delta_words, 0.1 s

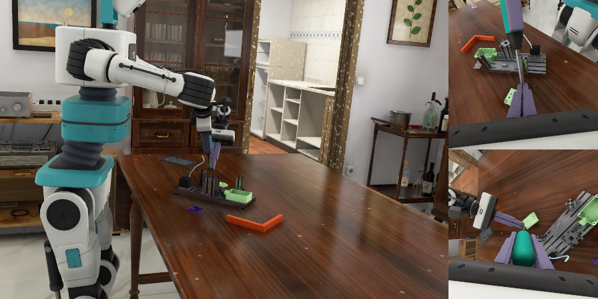R -36 351 1672, 12 80 59, 10 58 -81, 37. L -18 454 1762, -13 72 -69, -98 0 18, 2. Base. Camera 1292, 2 21 98, 100 -7 0

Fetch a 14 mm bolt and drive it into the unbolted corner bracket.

R down 1 away 1 tipaway 0 close 36 L left 1 up 1 near 1 tipaway 0 open 15 B500500500
